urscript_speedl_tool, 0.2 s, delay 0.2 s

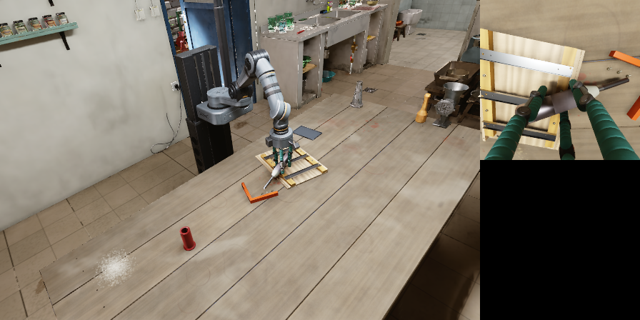R 120 835 1083, 3 100 3, -18 3 -98, 52. Base. Camera 1657, -6 58 81, 99 10 0

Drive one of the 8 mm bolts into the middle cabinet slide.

speedl(in_tool([-0.002, 0.001, 0.014, 0.00, 0.00, 0.00]), a=5)
rq_move(230)
set_base([0.000, 0.000, 0.00])
